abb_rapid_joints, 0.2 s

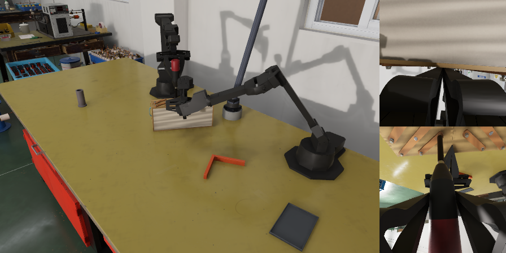R joints 58 -16 112 1 37 -1, 281 -110 259, 37 62 -69, -85 52 1, 36. L joints 50 40 74 77 72 -109, 271 -75 135, -58 -75 -31, 79 -61 -1, 0. Camera 1002 781 664, -58 -64 -50, -74 67 1
T_ROB_R: MoveAbsJ [58.2,-15.6,112.0,1.1,37.1,-1.0], vmax, fine, tool0;
T_ROB_R: g_MoveTo 35.8;
T_ROB_L: MoveAbsJ [50.0,39.9,73.9,77.3,72.1,-109.4], vmax, fine, tool0;
T_ROB_L: g_MoveTo 0.0;

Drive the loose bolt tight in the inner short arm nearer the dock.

T_ROB_R: g_MoveTo 25.8;
